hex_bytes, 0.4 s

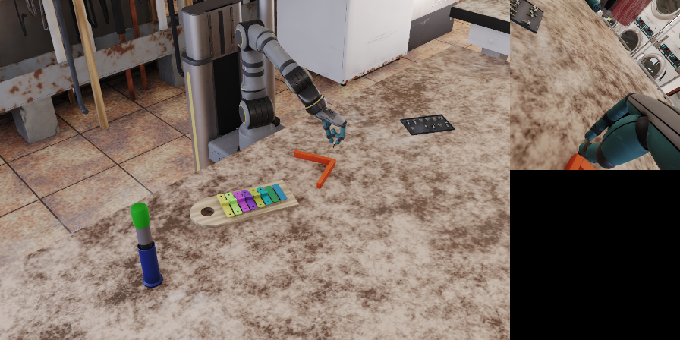R 209 893 1402, 4 100 4, 90 -2 -43, 0, tips 12 30 104, 13 48 106, 5 37 60. Base. Camera 967, -2 58 82, 100 3 0

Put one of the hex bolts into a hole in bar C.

5776487DA7E47F094AFFF800800800800800800800800800800800800
